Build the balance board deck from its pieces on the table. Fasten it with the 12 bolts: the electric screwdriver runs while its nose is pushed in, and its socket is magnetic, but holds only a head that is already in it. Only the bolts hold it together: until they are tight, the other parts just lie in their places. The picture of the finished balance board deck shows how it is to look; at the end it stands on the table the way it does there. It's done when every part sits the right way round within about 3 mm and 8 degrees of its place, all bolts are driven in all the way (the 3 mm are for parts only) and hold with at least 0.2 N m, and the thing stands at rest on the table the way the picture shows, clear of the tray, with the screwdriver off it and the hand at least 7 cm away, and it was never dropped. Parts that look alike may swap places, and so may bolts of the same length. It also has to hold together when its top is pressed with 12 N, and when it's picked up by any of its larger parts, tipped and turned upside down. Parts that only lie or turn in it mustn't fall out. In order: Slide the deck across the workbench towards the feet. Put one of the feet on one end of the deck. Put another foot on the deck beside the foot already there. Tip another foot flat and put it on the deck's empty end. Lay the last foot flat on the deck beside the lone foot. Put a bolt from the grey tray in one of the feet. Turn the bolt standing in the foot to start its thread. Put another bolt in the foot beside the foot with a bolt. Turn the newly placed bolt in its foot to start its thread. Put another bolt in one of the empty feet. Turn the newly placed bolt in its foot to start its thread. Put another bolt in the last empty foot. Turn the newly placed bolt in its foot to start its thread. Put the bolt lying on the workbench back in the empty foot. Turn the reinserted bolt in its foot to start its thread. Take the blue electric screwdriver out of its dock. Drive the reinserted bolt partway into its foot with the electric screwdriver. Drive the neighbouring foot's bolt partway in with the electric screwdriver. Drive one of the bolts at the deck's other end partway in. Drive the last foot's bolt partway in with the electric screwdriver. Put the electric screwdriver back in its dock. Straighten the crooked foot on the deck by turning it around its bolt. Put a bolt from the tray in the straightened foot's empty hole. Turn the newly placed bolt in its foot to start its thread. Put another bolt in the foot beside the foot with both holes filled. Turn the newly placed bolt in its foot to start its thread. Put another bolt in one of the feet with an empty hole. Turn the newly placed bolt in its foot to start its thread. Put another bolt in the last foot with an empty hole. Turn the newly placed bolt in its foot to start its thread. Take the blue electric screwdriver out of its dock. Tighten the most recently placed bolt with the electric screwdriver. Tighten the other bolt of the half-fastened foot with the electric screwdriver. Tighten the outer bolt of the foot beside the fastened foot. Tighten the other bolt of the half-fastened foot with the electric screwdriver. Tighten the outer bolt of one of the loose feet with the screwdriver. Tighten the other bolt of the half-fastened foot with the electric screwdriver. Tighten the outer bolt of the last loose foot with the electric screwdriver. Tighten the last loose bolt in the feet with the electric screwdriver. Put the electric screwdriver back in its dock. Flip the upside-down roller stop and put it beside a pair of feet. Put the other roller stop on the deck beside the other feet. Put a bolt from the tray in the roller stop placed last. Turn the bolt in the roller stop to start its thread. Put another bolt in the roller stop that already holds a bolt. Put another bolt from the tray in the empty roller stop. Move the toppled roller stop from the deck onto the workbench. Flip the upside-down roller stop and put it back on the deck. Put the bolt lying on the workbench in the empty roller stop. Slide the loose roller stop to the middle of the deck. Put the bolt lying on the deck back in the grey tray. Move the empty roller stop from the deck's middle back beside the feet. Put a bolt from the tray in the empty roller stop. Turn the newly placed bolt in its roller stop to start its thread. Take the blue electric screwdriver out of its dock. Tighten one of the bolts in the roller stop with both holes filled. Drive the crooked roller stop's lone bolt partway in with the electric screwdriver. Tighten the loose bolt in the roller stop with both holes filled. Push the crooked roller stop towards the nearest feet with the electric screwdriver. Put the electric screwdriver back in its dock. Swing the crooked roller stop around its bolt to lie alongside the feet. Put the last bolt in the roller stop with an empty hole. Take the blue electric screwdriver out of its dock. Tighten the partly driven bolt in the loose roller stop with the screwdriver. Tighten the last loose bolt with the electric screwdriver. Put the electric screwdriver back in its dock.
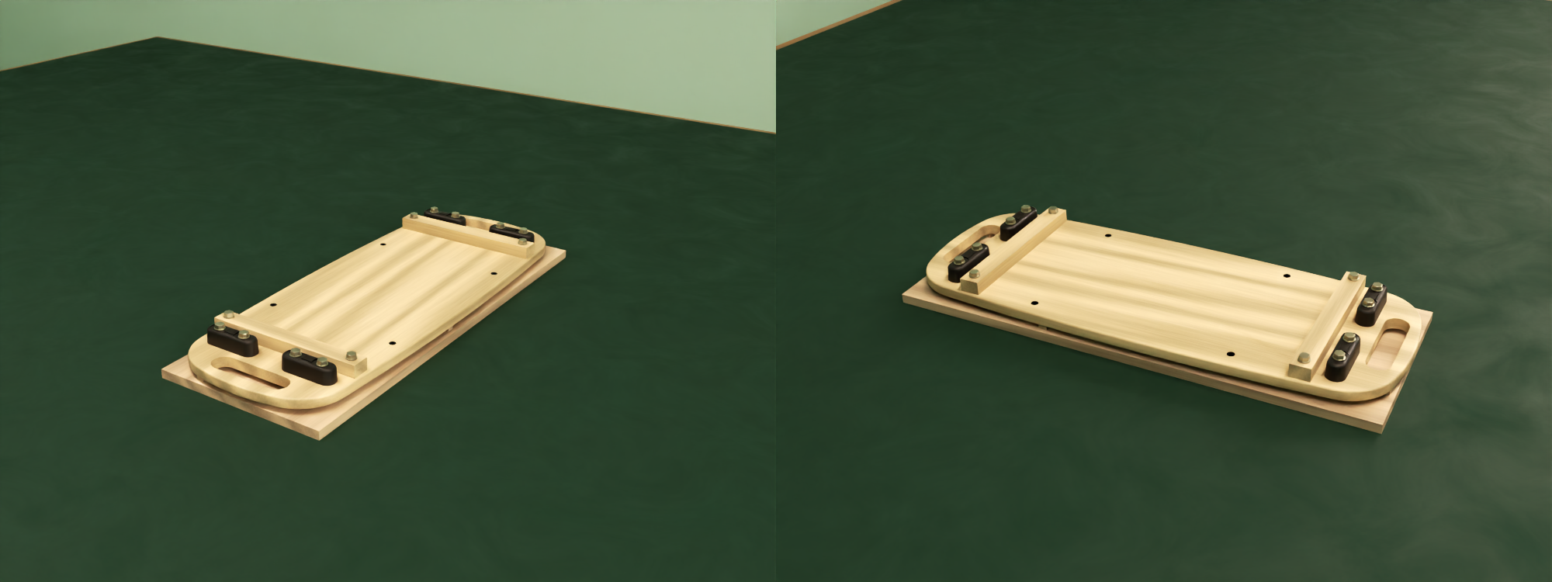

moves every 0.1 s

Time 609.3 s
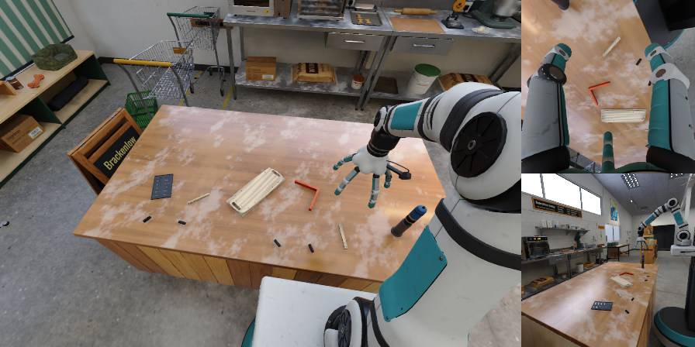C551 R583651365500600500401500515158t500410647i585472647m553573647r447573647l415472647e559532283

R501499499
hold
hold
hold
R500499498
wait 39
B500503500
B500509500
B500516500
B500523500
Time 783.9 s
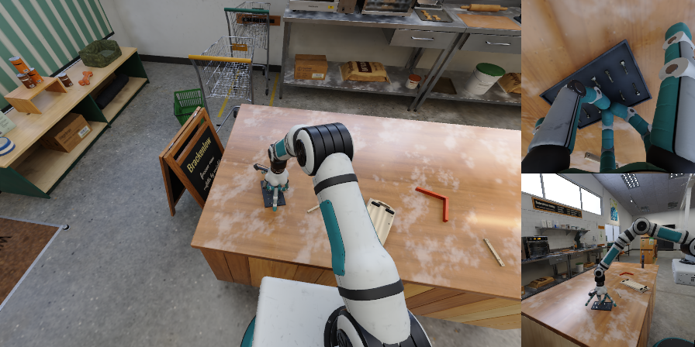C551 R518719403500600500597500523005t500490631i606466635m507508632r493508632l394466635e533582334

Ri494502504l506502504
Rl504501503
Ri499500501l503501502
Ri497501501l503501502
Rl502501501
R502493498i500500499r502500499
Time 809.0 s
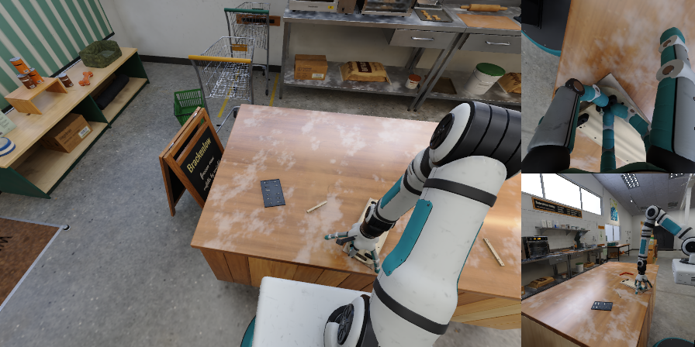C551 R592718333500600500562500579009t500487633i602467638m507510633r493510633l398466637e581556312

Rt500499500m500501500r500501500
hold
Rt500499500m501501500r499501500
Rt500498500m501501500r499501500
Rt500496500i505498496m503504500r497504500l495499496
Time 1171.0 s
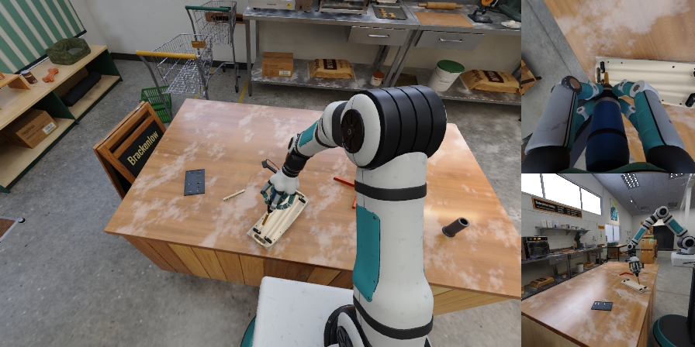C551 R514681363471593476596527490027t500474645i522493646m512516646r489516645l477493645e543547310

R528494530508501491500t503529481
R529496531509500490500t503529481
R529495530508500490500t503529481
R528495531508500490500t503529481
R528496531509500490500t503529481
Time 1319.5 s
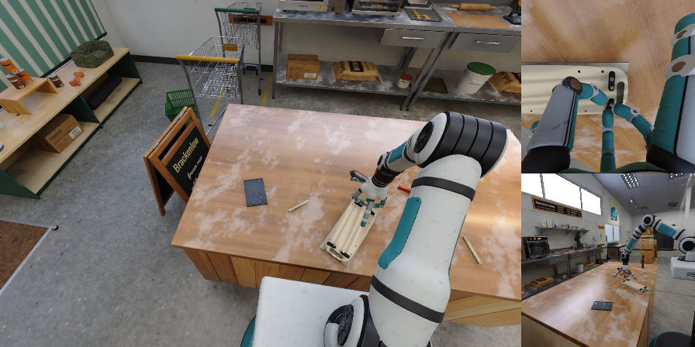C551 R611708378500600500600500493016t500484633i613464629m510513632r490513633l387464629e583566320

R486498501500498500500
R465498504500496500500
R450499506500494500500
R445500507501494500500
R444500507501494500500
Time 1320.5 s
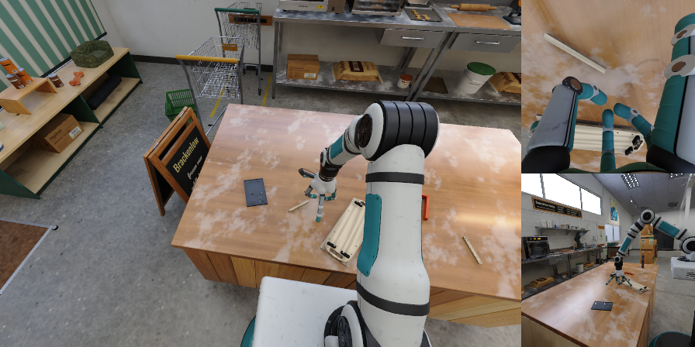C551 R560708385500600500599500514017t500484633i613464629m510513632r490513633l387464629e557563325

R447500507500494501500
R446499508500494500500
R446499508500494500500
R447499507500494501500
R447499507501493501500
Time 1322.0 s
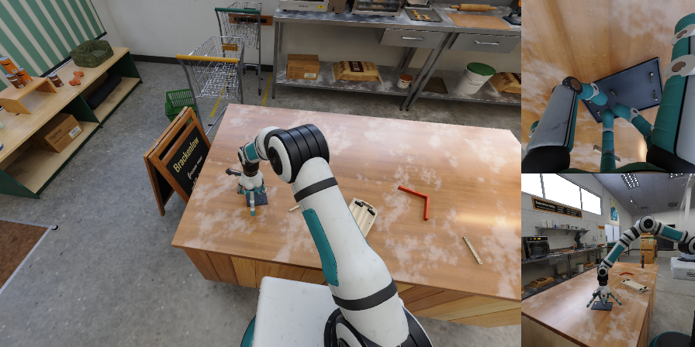C551 R490714395500600500593500537017t500484633i613464629m510513632r490513633l387464629e519579328

hold
hold
hold
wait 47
R500502500500500501500
R500509503499500503500
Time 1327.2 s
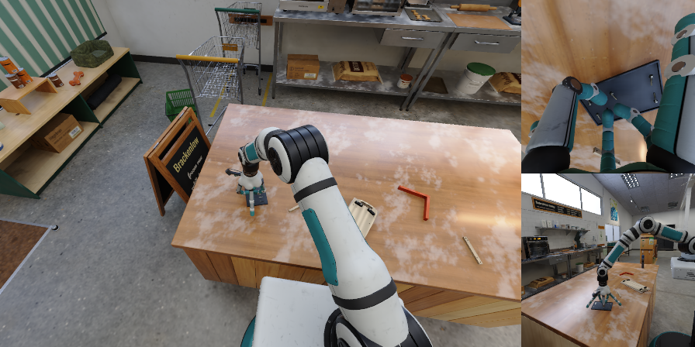C551 R489715396499600500593501537017t500484633i613464629m510513632r490513633l387464629e519580329

R501514505499500504500
R502513503499499503500
R501509500
R501506499500500501500
R500505499
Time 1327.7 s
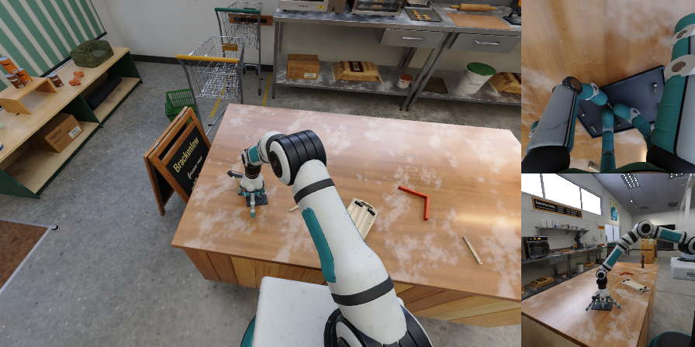C551 R490721397495600498593505537017t500484633i613464629m510513632r490513633l387464629e520586331

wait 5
Rt500502500m499499501r501499501
Rt500505500m497496500r503496500
hold
R501500499t500504500m497496500r503496500
R501499499t500502498i499500501m499499499r501499499l501500501
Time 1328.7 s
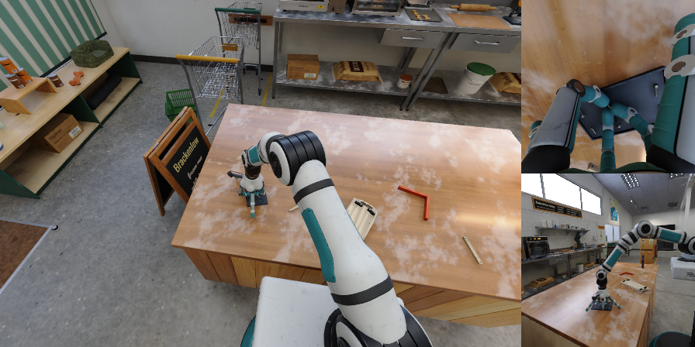C551 R489722397495600498593505537007t500489633i613464629m507509632r493509632l387464629e520587332

R501495499t500502498i495501504m499499499r501499499l505501505
R501492499i494502505l506502505
R501490499t500502499i494502505m498498499r502498499l506502505
R500492499i494502505l504501503
R500495499i495502504
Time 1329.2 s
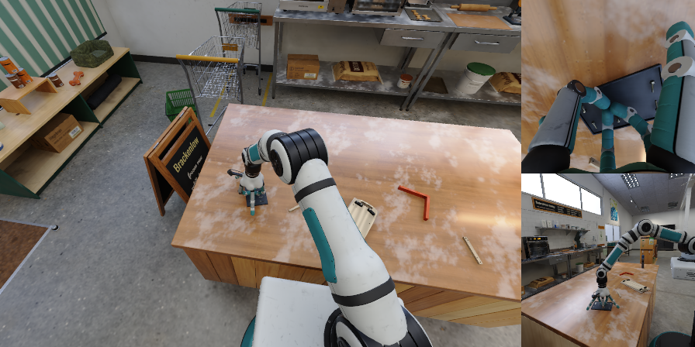C551 R489719397495600498593505537005t500491631i606465635m507508632r493508632l397467638e520584331

Rt500501500i494502504l498499499
Ri494502504
Ri495502504
Rl499500499
R501497499l501501501
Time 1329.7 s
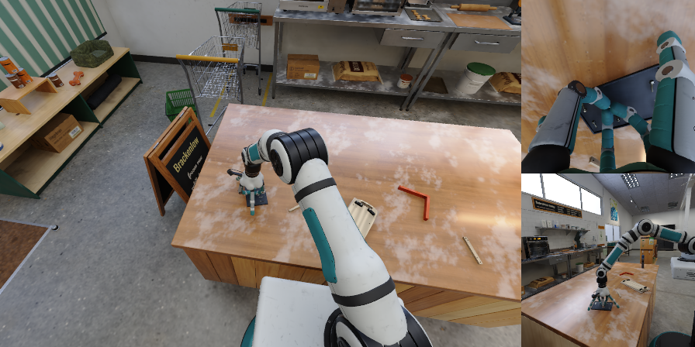C551 R489719397495600498593505537004t500491631i599468640m507508632r493508632l396466637e520584331

R504489498i499500500m498500499r502500499
R509479496i501499499
R518471495500501500500t500500501i502499498l499499499
R527469493500503500500i503499498l498499498
R539478490501508502500i503499498l497499498
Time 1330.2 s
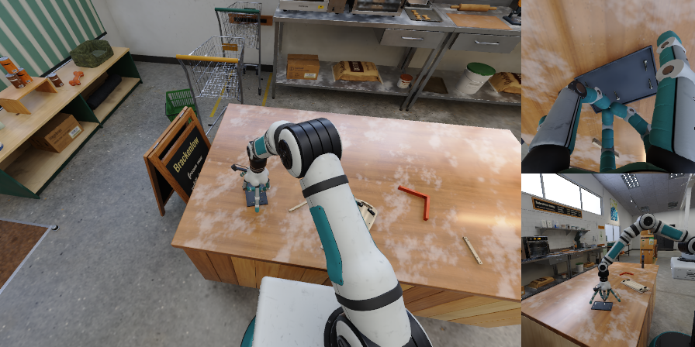C551 R495710395495600498593505536004t500491632i599468640m507508632r493508632l396466637e525574327

R547490487502514503500l499500499
R552497485502518504500m498500499l501500500
R553498485502519504500i502500499r502500499l501500500
R555497485502519504500l502500501
R555497485501519505500
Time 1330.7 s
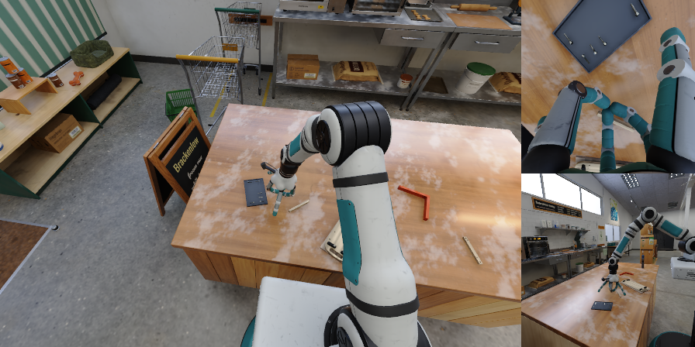C551 R523705388488599505599512505004t500491632i603467637m507508632r493508632l396466636e540562324

R555499484501519506500t500500499m499500499r501500499l501500501
R554501485501518506500
R554501486502517506500i500499500
R554501487503516508500
R555500485504514510500
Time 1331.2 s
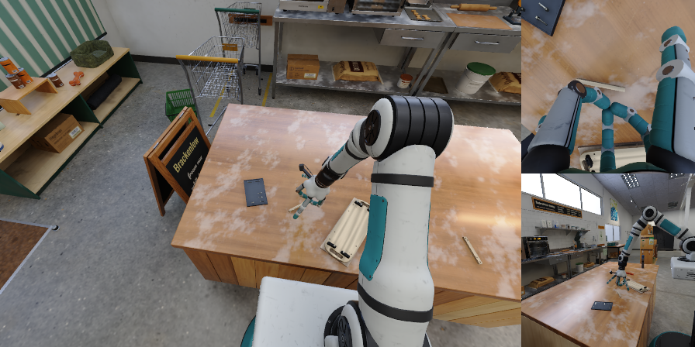C551 R552706381478597514593525473005t500491631i603466637m507508632r493509632l397466637e559558320

R555500483506513512500i500500499
R556500484508511514500i501500499l499500500
R556500484508510515500i500500499
R556500485508509516500
R555500485508509516500l497499497
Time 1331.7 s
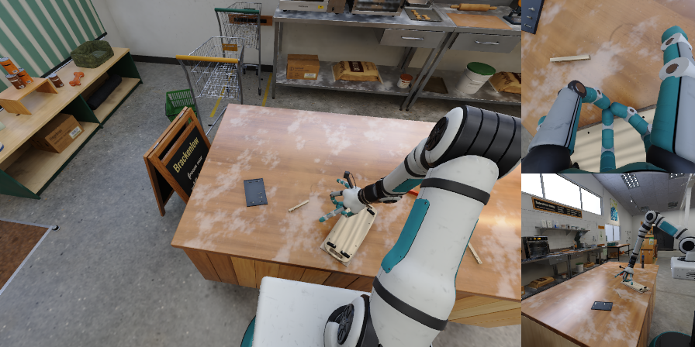C551 R579706374460587530578549461005t500491631i603466637m507508632r493509632l396466637e585561314

R555500484507509516500
R554500484507508516500
R552501486506507515500
R549501488504505512500
R541501490502503507500
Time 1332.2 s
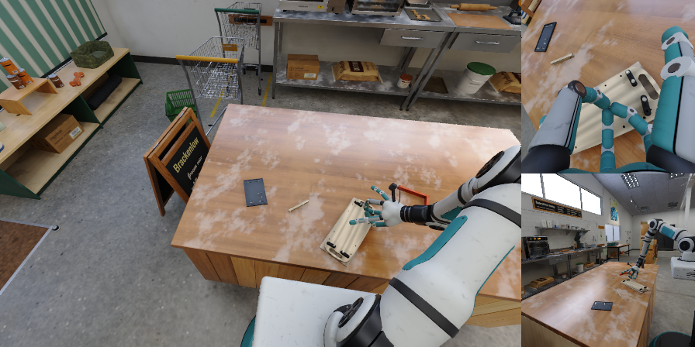C551 R610706367443566548552575459005t500491631i603466636m507508632r493509632l397466638e609574305

R531501492
R520500494
R512499496500500500500
R505499498
hold
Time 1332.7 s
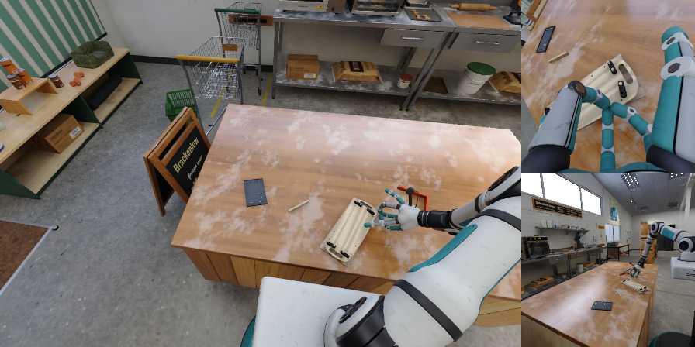C551 R621706364441564549549577459005t500491631i603466636m507508632r493509632l397466638e615578302

hold
hold
hold
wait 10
R499500501501502500500
R497501510501509500500
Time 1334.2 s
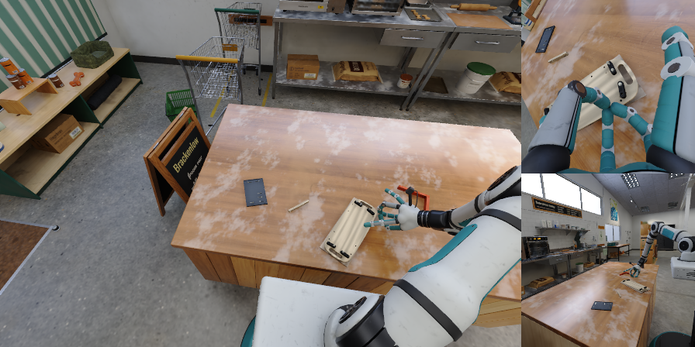C551 R620706365442564550549577459005t500491631i603466636m507508632r493509632l397466638e614578302

R494503518500517500500
R494506518500517500500
R496508512500512500500
R498510506500507500500
R499511502
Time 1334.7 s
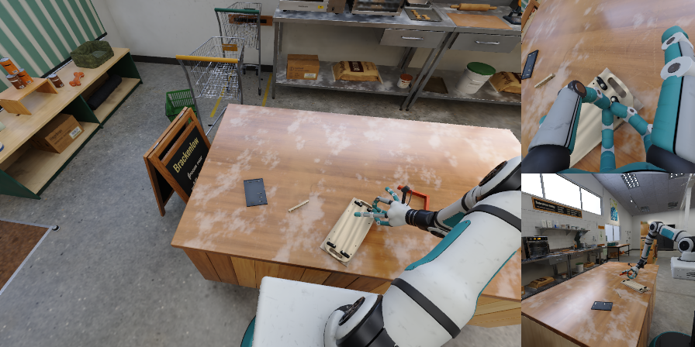C551 R619709372454564561538577449005t500491631i603466636m507508632r493509632l397466638e612578305

hold
R500501499
hold
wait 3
R499500499
R499501499
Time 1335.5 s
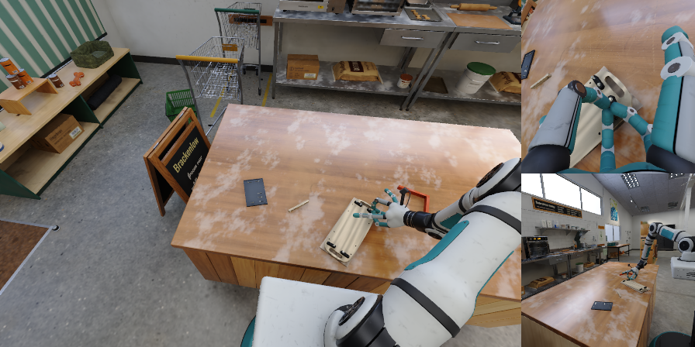C551 R619712373455564562538577448005t500491631i603466636m507508632r493509632l397466638e613580306

R500502499
R500502499
R500502499
R499502499
hold
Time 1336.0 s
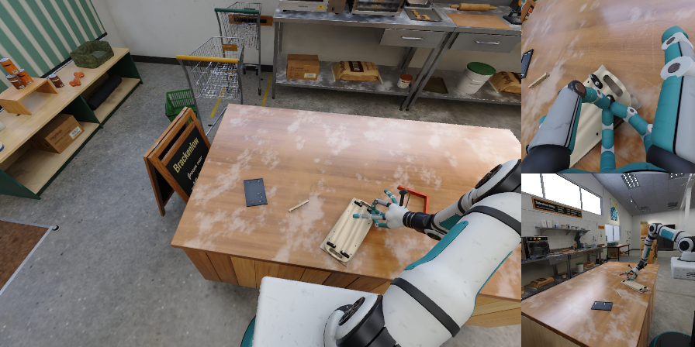C551 R619714373455564562538577448005t500491631i603466636m507508632r493509632l397466638e613581306

hold
hold
hold
hold
hold
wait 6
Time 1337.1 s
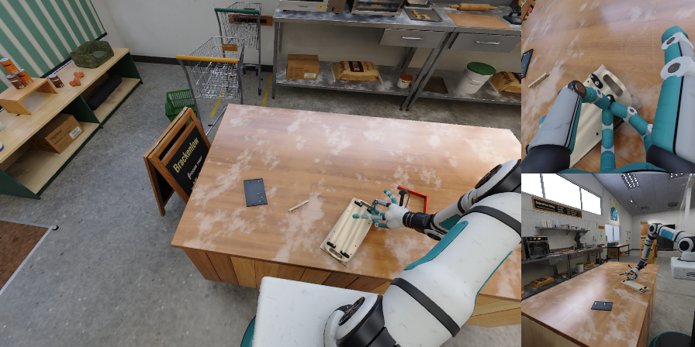C551 R619714373455564562538577448004t500491631i603466636m507508632r493508632l397466638e613581306

hold
Ri501500500m499500500r501500500l493498495
Rt500499500i503499499m499501500r500501500l493498494
Rt500497501i505499496m500502501r500502501l495499496
R500500499t500496501i508498493m501503501r499503501l496499497
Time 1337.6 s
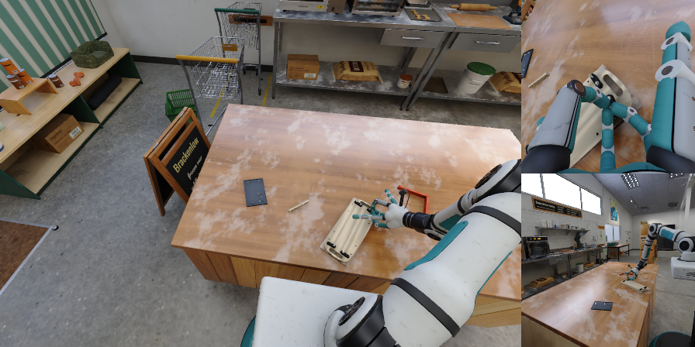C551 R619714373455564562538577448006t500489632i607465634m507509632r493508632l394466635e613581306

R501500498t500497501i505499495l496499497
Ri506498495
R500499498r499504502l496499496
Rr499505502
Rt500498500m501502500r498506502l496499496
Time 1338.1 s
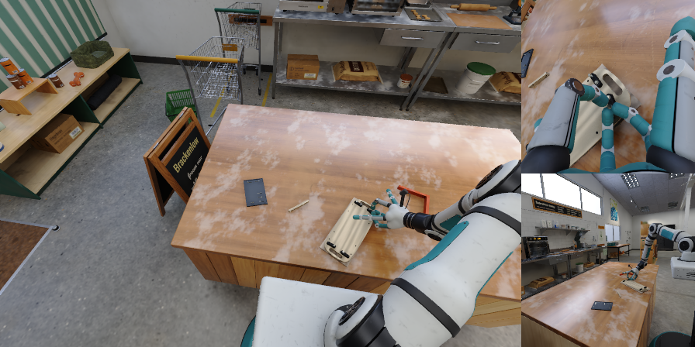C551 R619714372455564562538577448009t500487632i611464631m508511633r493509631l391465633e613581306

Rr498507502l498499498
Ri502499498r497507503
R500499498r497507503
Rt500498500m501501500r496509504l496499496
R499499498
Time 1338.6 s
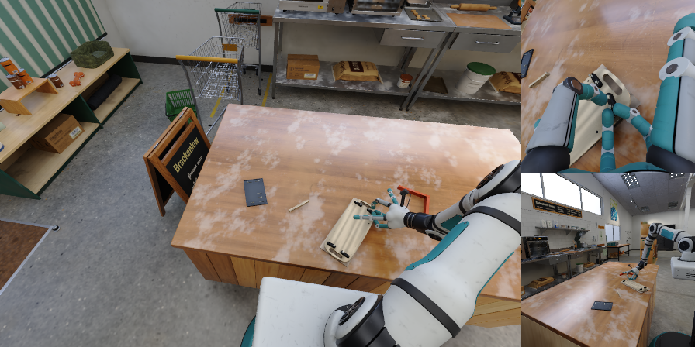C551 R620713372455564562538577448015t500484632i613463629m509513632r491512632l391465633e613581306

R499498499t500497500m501502500r496510503
R499498499m501502500l498499498
R499498499t500498500m502502500r496509503
R499497499t500498500m502502500r496509503
R499495499l496499496
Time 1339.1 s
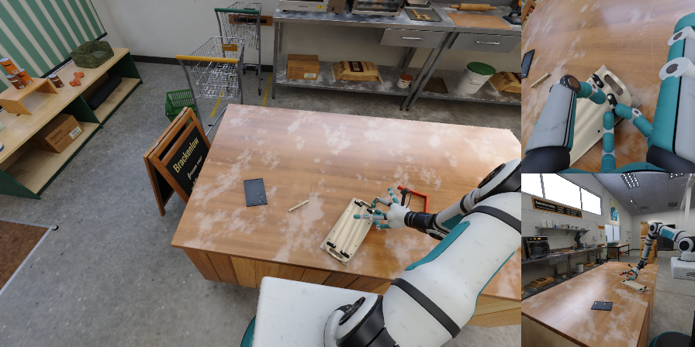C551 R619712372455564562538577448024t500481633i613463629m511515632r488519633l392465633e613580305

R499493499r497506502
R500490500r499502501
R500486500r501496499
R500486499r503494498
R500491499r502494498
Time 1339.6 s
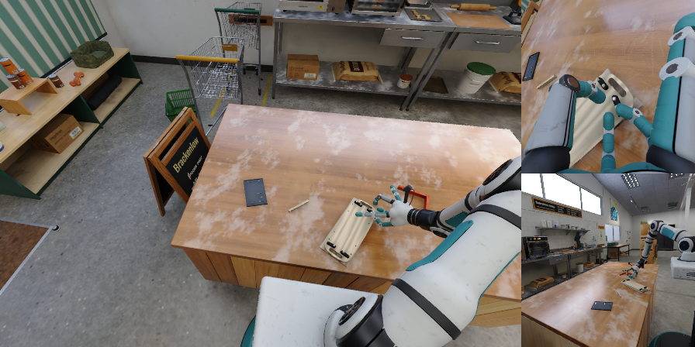C551 R620707372455564562538577448025t500480632i613463629m512516633r487519634l391465633e612576304

Rr502496499
hold
hold
hold
R499499500501498498500t500501500m499499500r501498500l496498496
R499497501501490487500t500501499m499499499r501499499
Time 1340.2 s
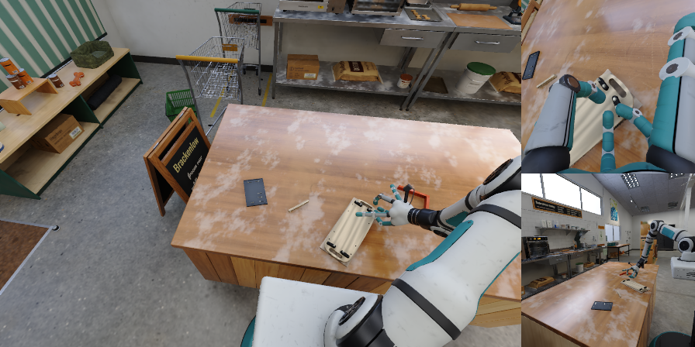C551 R620707372455565561542576450022t500481632i613463629m512516632r489515633l391465633e611575304

R498495501501480475500t500507495i498501502m496495496r504494495l498499498
R497494502501473470500t500513490i495502504m492489491r508489490l501500501
R497494502500471470500t500517487i493502506m490487488r510486488l504502504
R497494502499469472500t500511492i494502505m493490492r507490492l506502505
R497494502498468474500t500491509i504498496m503507507r496507507l496499496
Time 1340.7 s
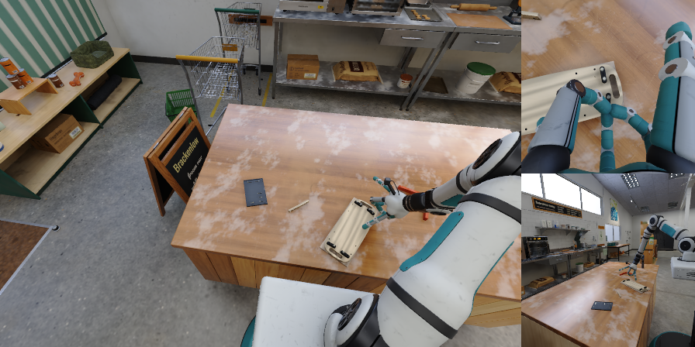C551 R619705373467584544588544482000t500493624i607465634m506506625r494505625l394466635e601566306

R498495502498467475500i506498495l495498496
R498496502498465477500l496499496
R498497502498464480500m502503502l496499497
R498497503498463482500l496499496
R498497502498461484500
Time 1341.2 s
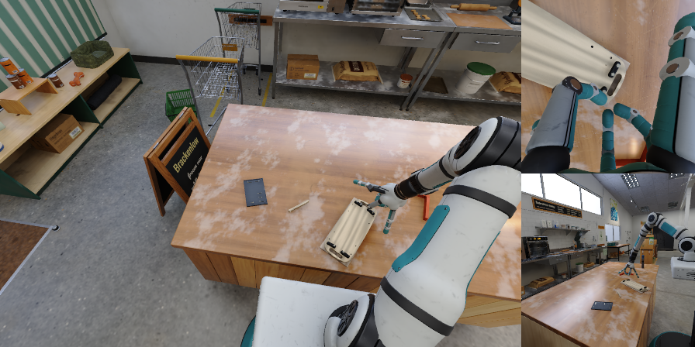C551 R619703374482595524590505544016t500484632i613463629m509513632r490513632l389464631e593562310

R498498501498460486500
R499499501499459487500
R499500501500458489500
R499501501500457491500
R498501501500457492500
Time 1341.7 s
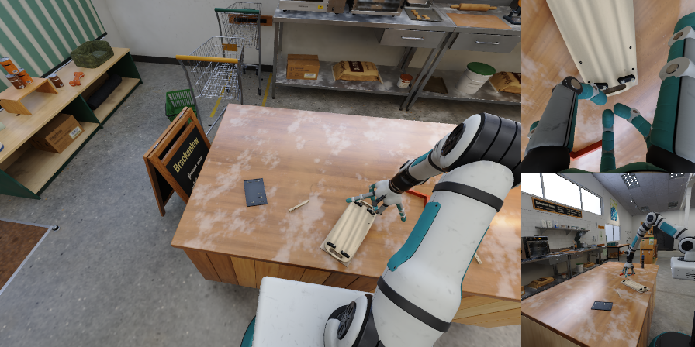C551 R618704374491599512523490597016t500484632i613463629m510513632r490513632l387464629e589562313

R499501501500457492500
R499500501500456493500
R499500501500456494500
R499501501500456495500
R500501501499456495500
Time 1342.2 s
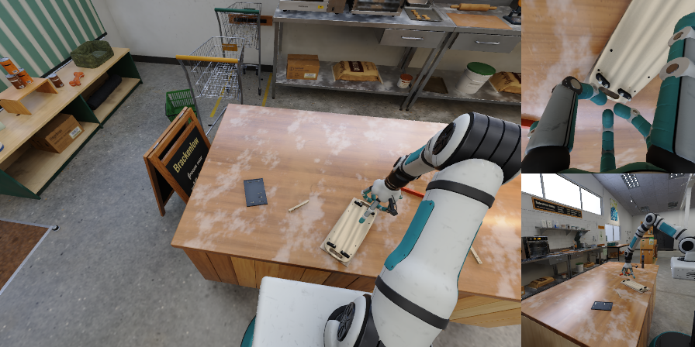C551 R618704375495600507450492586016t500484632i613463629m510513632r490513632l387464629e587563315

R500501501499455495500
R499501501499455496500
R498501500498457497500
R498503502498464497500
R498505503499473498500
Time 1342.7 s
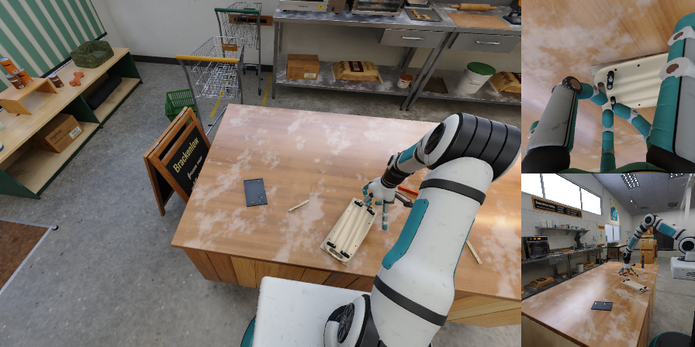C551 R618706376499600501402499520016t500484632i613463629m510513632r490513632l387464629e586565318

R499505503499482499500
R500503501499489499500
R500501500500495499500
hold
hold
hold
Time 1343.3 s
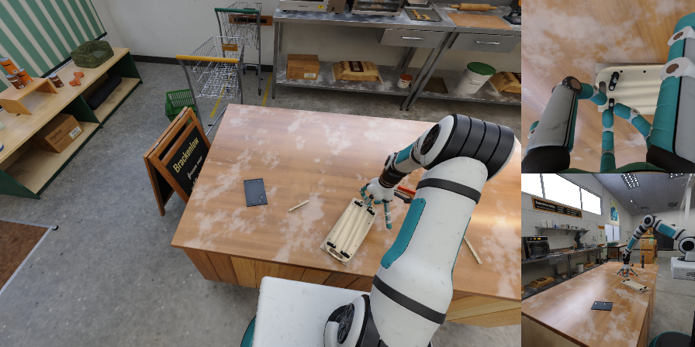C551 R617708377500600500400500506016t500484632i613463629m510513632r490513632l387464629e586567319

hold
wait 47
R500500499500503500500t500498500m501502500r499502500
R500500498500518500500t500494500m503505500r497505500
R501500497500535500500
R501500496500543500500
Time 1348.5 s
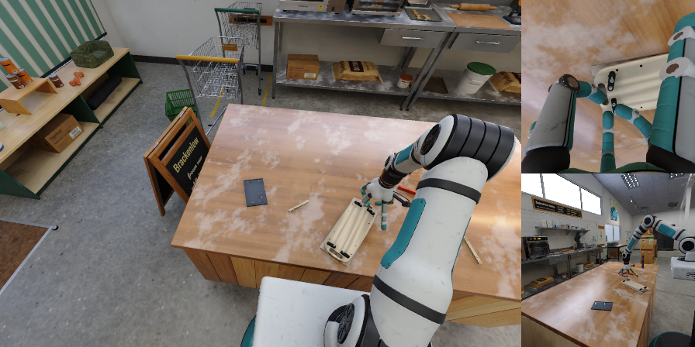C551 R618708377500600500403500525023t500480632i613463629m511516632r489516632l387464629e586567319

R501501496500544500500
R501501496500544500500
R502502496500544500500
R502501496501544500500
R501501496501543500500
